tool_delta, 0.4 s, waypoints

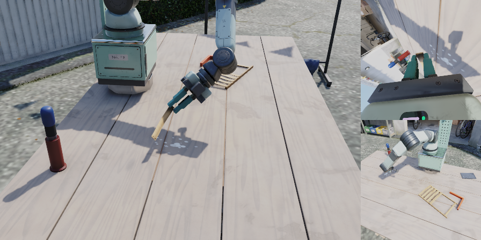R -22 537 1063, -75 61 -27, 64 76 -6, 18. Camera 634, 0 48 88, 100 0 0

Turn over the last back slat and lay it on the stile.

R517479462508497448495
